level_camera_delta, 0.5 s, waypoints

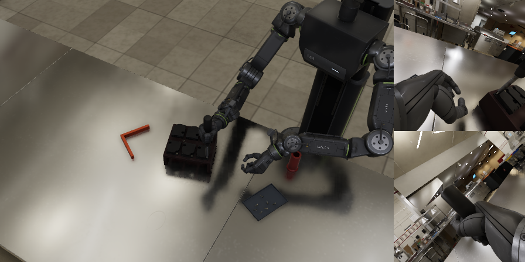R 40 1075 860, 9 -6 -99, -99 -13 -8, 0, tips 30 53 86, 17 30 59, 5 29 59, -7 25 56, -17 24 54. L 168 1222 873, -76 53 37, 33 -17 93, 3, tips 15 -28 91, 15 -51 92, 5 -37 62, -8 -34 55, -17 -32 50. Base. Camera 1326, 0 76 65, 100 0 0

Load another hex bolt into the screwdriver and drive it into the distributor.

R500504500500500500500t499502499i501507487m499509489r498512487l499510485 L500500500500500500499t500500500i500500500m500500500l500500500 B500500500
